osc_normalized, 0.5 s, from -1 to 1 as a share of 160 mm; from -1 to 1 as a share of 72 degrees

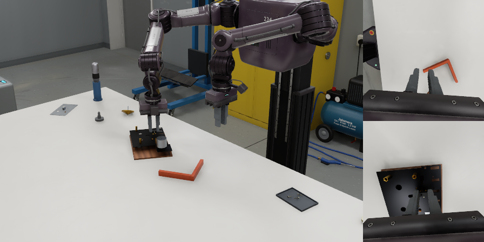R 493 -243 53, 0 0 -100, -86 51 0, 18. L 483 125 198, 0 0 -100, 100 0 0, 19. Base. Camera 1553 1134 842, -61 -69 -40, -75 66 -1

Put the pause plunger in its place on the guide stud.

[0.000, 0.003, -0.029, 0.000, 0.000, 0.000, 1.00, 0.000, 0.000, 0.000, 0.000, 0.000, 0.000, 0.66, 0.000, 0.000, 0.000]
